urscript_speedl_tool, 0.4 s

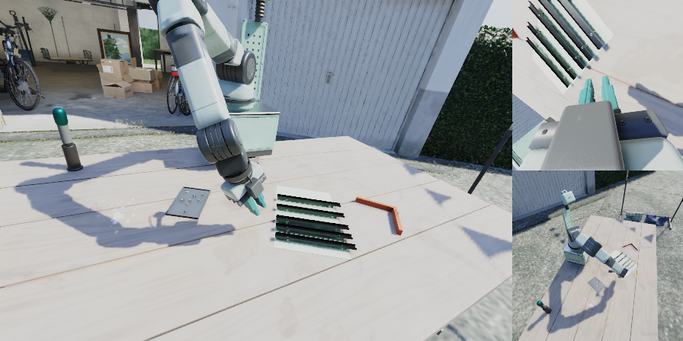R 43 362 485, 42 87 27, -58 48 -66, 17. Camera 451, 5 47 88, 99 -11 0

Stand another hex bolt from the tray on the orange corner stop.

speedl(in_tool([-0.200, 0.067, -0.067, -0.38, -0.17, -0.86]), a=5)
rq_move(209)
